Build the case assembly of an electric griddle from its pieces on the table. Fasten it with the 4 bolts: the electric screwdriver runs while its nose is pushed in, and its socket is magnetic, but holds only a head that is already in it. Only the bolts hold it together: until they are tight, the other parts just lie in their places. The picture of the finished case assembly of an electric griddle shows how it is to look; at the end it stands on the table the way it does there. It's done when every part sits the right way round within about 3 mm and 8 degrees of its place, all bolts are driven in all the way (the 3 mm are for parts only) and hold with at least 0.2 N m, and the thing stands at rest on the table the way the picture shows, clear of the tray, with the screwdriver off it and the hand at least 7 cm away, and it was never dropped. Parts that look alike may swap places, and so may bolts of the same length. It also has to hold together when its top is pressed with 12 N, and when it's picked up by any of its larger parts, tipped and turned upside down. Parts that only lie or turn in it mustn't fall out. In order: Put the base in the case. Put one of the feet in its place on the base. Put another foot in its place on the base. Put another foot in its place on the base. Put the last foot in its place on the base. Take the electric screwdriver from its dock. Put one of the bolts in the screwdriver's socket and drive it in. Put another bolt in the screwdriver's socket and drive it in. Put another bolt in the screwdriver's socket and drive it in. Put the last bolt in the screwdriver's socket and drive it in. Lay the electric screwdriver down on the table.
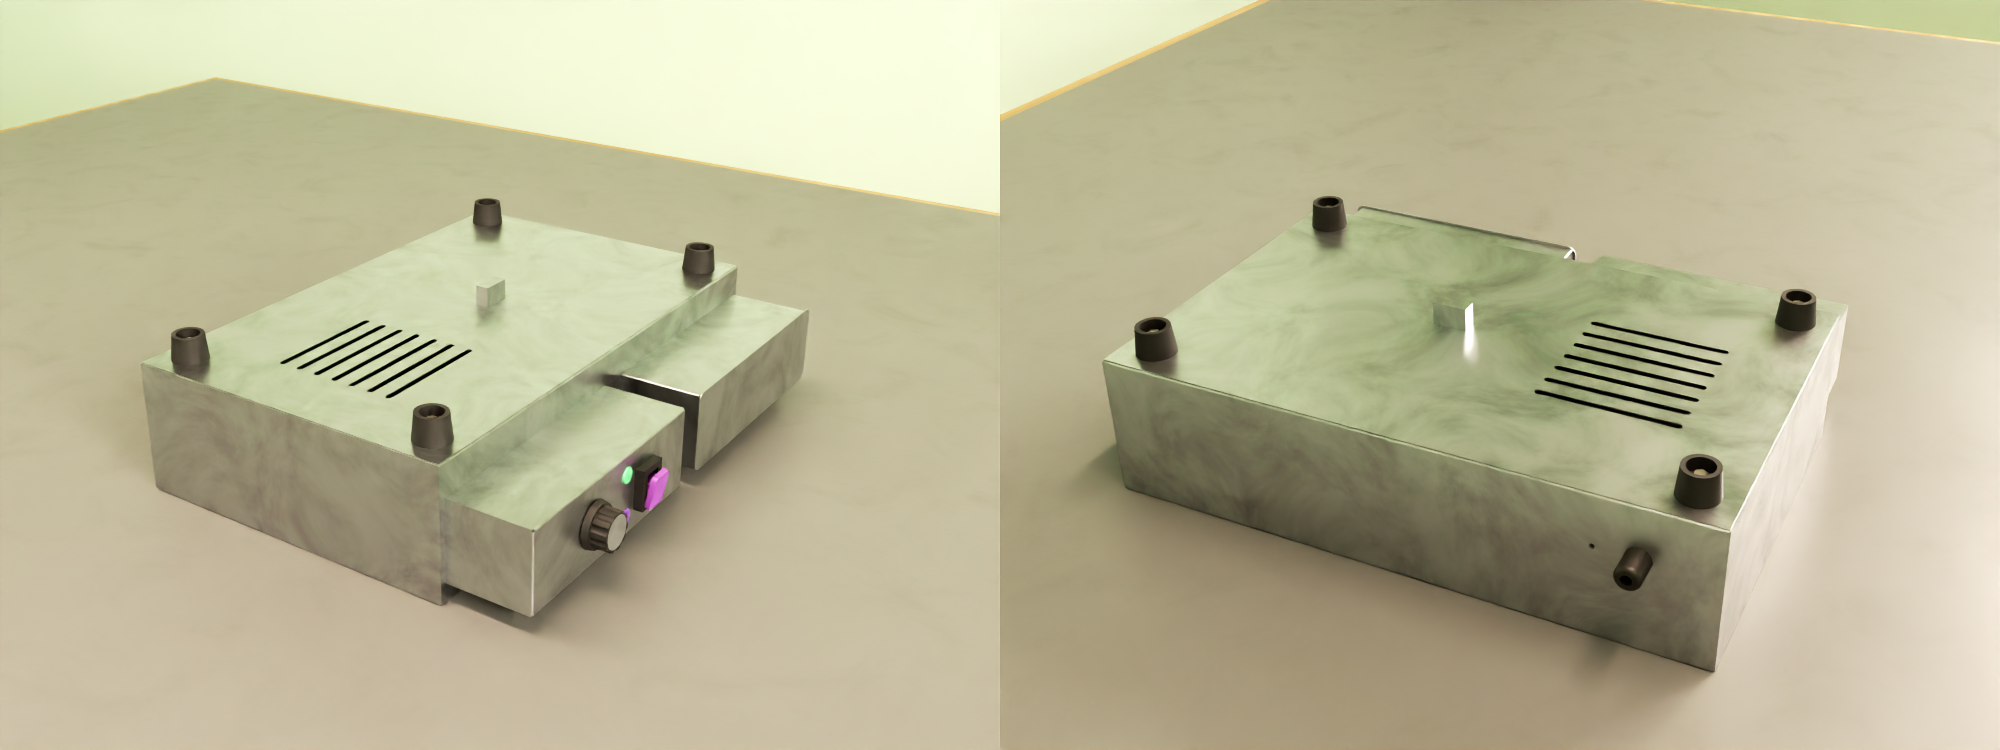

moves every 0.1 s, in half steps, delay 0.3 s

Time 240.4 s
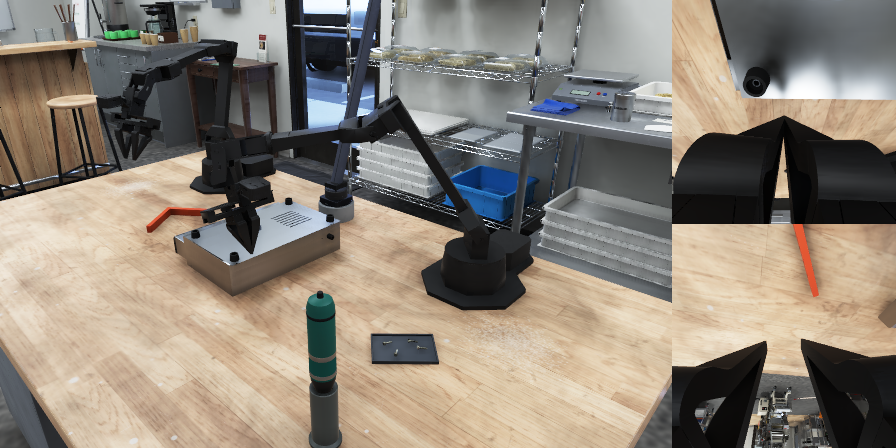C524 R363598578479589459589500454031 L457622485526595482569494572000

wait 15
L494488504
L494494504
L492502503
L492510505498500506500
L491512509498500506500
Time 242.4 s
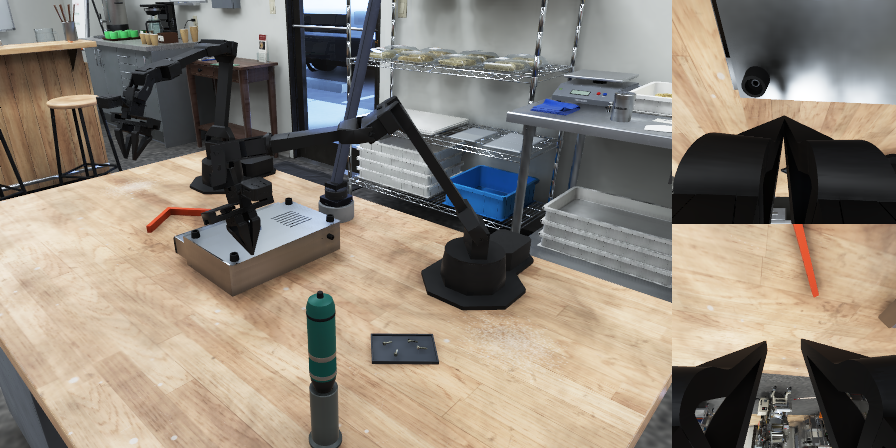C524 R363598578479589459589500454031 L457622485526595482568495573000

L487508513499500508500
L487500515
L487496515
L489492515
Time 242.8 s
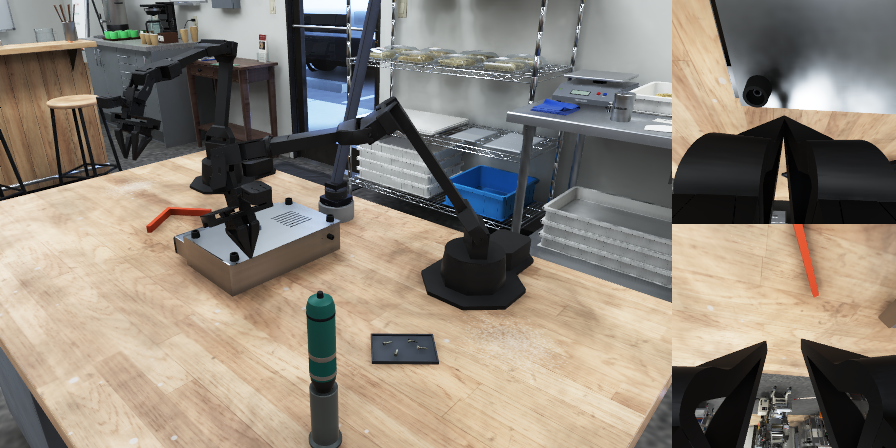C524 R363598578479589459589500454031 L456625485524595482568497573000

L485488517502502506500
L483486521
L483486523503504508500
L480486527
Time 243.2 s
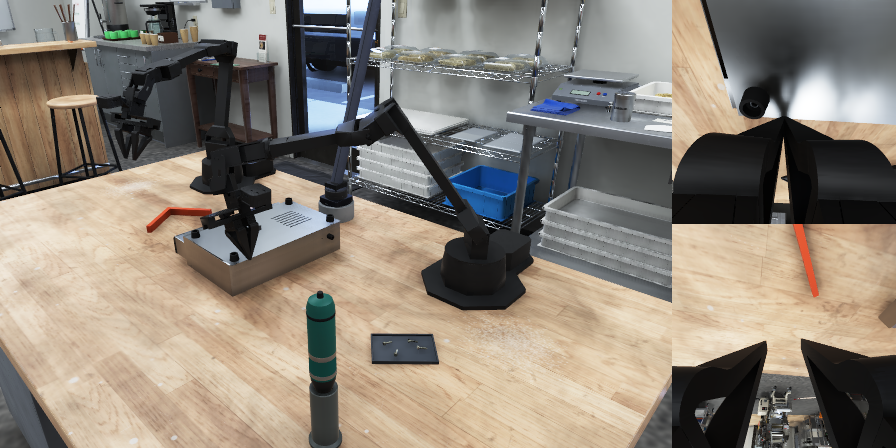C524 R363598578479589459589500454031 L455626486524595482568497574000

L480488529503504510500
hold
hold
L485486523503504508500
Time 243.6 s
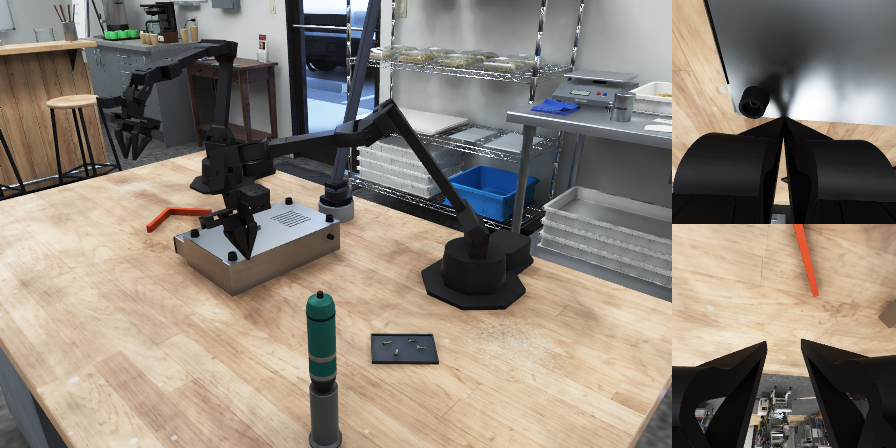C524 R363598578479589459589500453031 L454626487523596482568497574000

hold
hold
hold
hold
L484486525
hold
L484486527503504510500
L482484529505504510500
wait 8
L486482525
L489480519501504508500
L493476512
L498472502501502508500
L500466494501500510500
L505458488
L503444484499500510500
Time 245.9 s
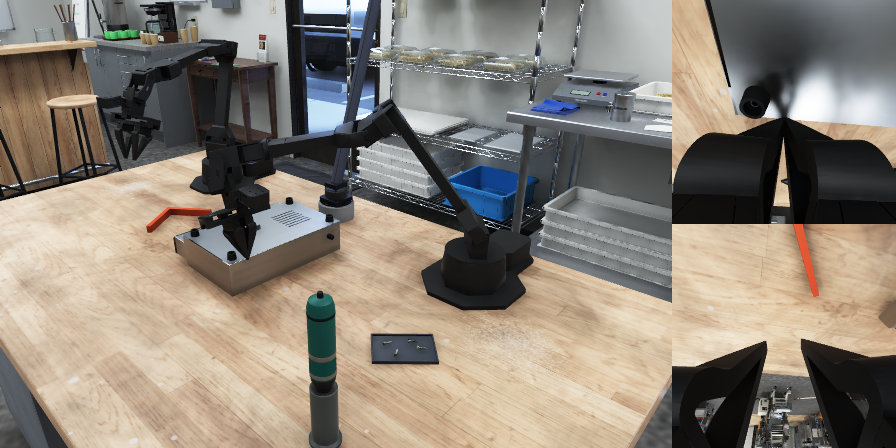C524 R363598578479589459589500453031 L454626487523596483567497574000

L503436486
L512434501500500506500
L525432522502502502500
L541428547506504500500
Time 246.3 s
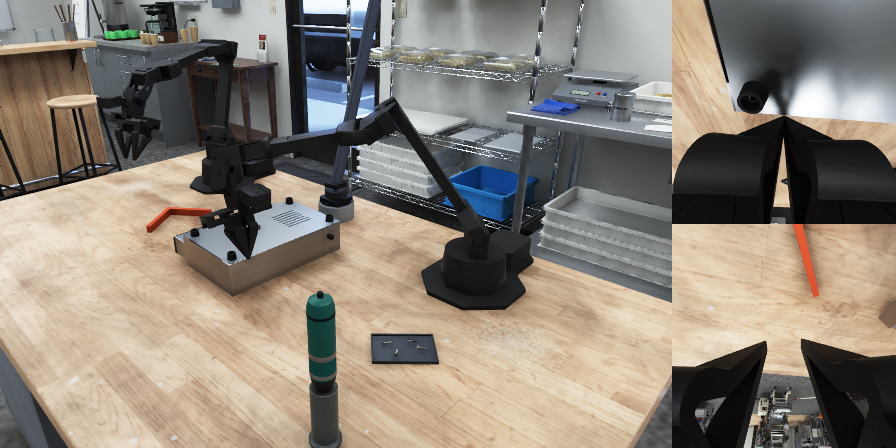C524 R363598578479589459589500453031 L455625487522596483568497573000

L557430574508504497500
L572436595512504495500
L585442606514504495500
L593454606514504493500
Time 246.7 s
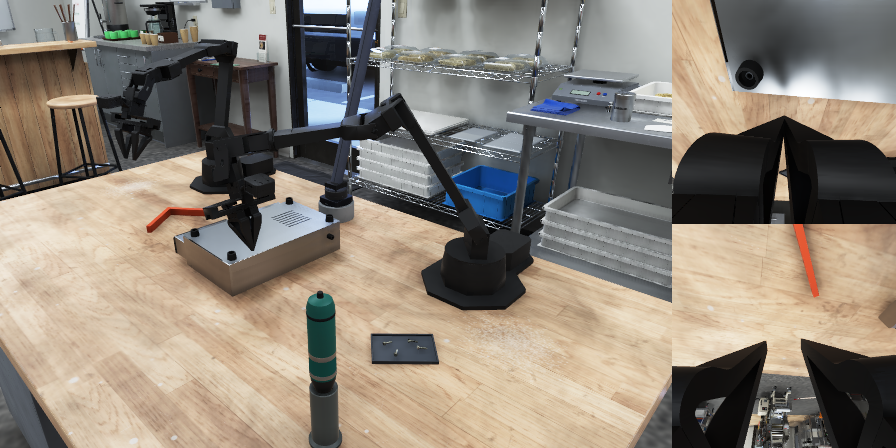C524 R363598578479589459589500453031 L458620488524596484568495573000

L600464603514502493500
L600482595515502491500
L601496589515500491500
L597506578513500491500
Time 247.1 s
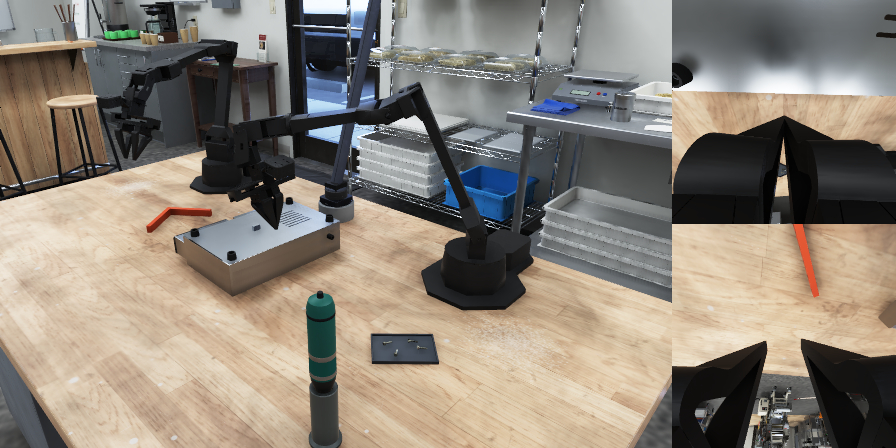C524 R363598578479589459589500453031 L470615503530595489568487572000

L592508568511498491500
L575504553508498495500
L556500536506498496500
L533494520
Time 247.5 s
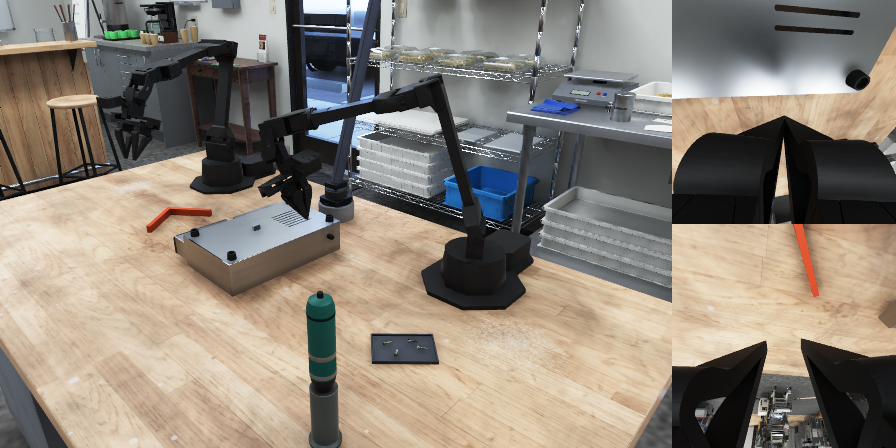C524 R363598578479589459589500453031 L486616517537593496567476570000

hold
hold
L502482504
hold
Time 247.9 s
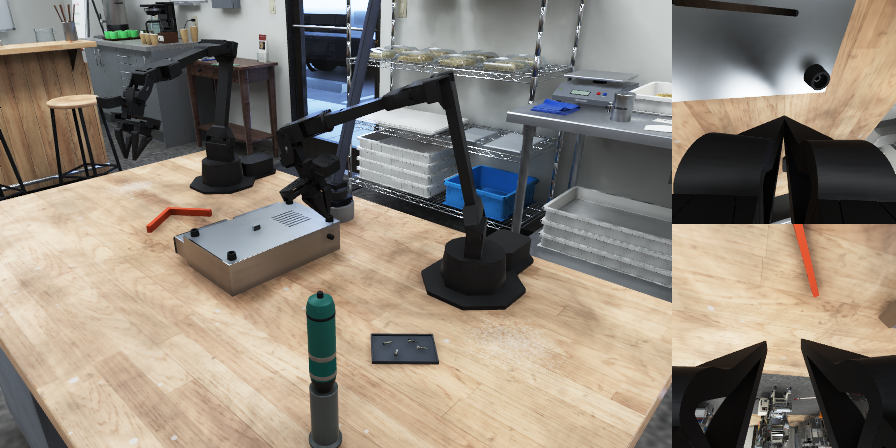C524 R363598578479589459589500453031 L496619523543590498565471570000

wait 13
L500490504502500504500
L500500504502500502500
L498514506
L497524508502502500500
L495530510
L495526512
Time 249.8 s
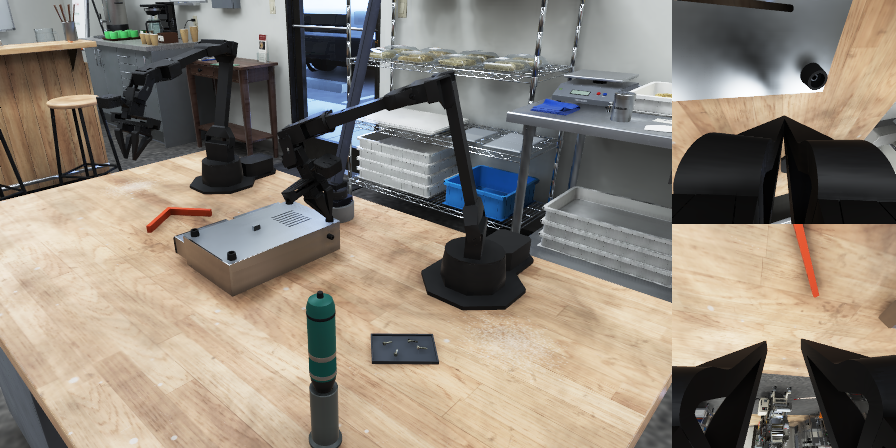C524 R363598578479589459589500453031 L496619524543590499565470570000

L491516513502500502500
L489508513
L487500515
L485494517502500504500
